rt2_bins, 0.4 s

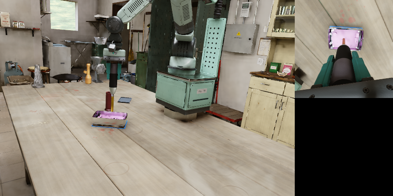R 418 -41 234, 0 0 -100, 92 -40 0, 36. Camera 884 850 420, -58 -77 -27, -81 58 8

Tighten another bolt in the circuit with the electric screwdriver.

0 144 81 128 128 128 128 254
